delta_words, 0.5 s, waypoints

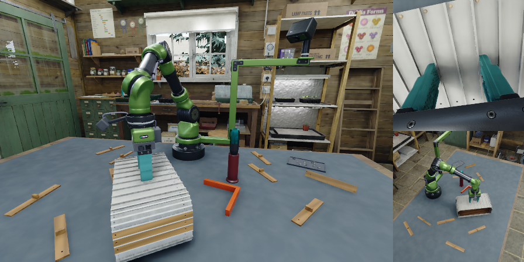R -139 229 443, 0 100 0, -38 0 93, 57. Camera 366, 0 26 97, 100 0 0

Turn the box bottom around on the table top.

R left 4 down 1 away 2 ccw 14 close 10
